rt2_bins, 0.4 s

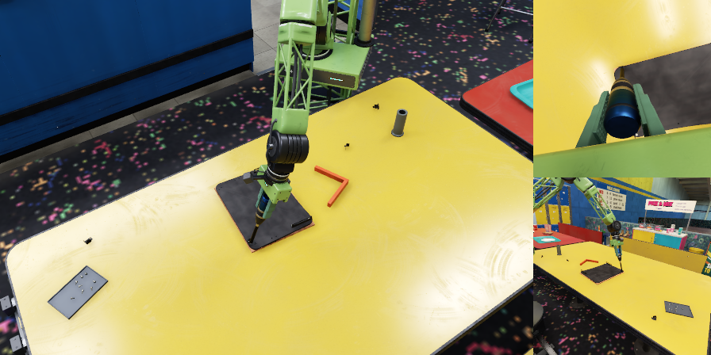R 951 103 906, 24 -24 -94, -68 -73 1, 36. Base. Camera 1731 430 1971, -63 -25 -73, -34 94 -3

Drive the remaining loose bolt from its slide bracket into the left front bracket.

0 125 130 127 120 120 128 192 128 128 128
